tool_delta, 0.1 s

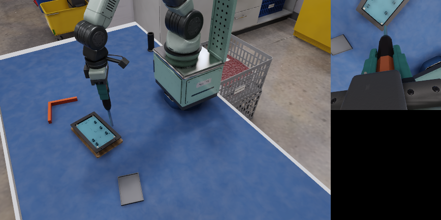R -217 589 708, 1 100 1, -8 -1 100, 27. Camera 1602, 0 69 72, 100 0 0

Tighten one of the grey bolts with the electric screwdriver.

R498490509501501500473
